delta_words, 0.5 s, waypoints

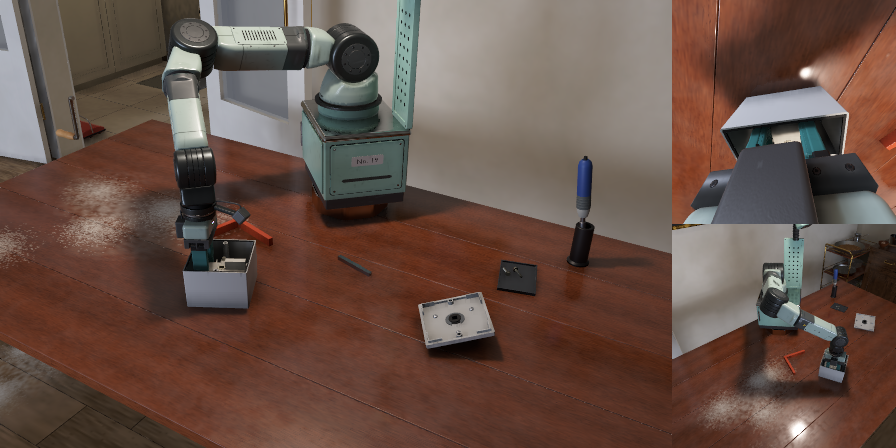R -262 767 1177, 0 100 -1, 2 1 100, 39. Camera 820, 0 49 87, 100 -1 0

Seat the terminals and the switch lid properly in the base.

R down 6 away 1 cw 1 close 10
